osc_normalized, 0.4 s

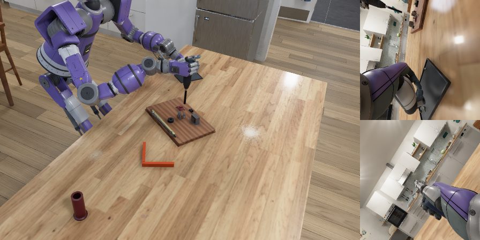R 660 -5 1076, 53 84 8, 84 -54 4, 0, tips 66 95 80, 22 39 78, 5 36 76, -11 34 74. L 496 351 776, 48 45 -75, -73 68 -6, 0, tips 18 -37 106, 19 -53 108, 6 -44 65, -10 -42 57. Base. Camera 1054 -1205 1717, -28 74 -62, 91 41 8

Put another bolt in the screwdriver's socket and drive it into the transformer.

[0.000, 0.000, 0.000, 0.000, 0.000, 0.000, 1.00, 0.000, 0.000, 0.000, 0.000, 0.000, 0.000, 0.000, 0.000, 0.000, 0.000, 0.000, 0.000, -0.008, 0.008, 0.009, 0.296, -0.236, -0.003, 1.00, 0.000, 0.000, 0.000, 0.000, 0.000, 0.000, 0.000, 0.000, 0.000, 0.000, 0.000, 0.000, 0.000, 0.000, 0.000]
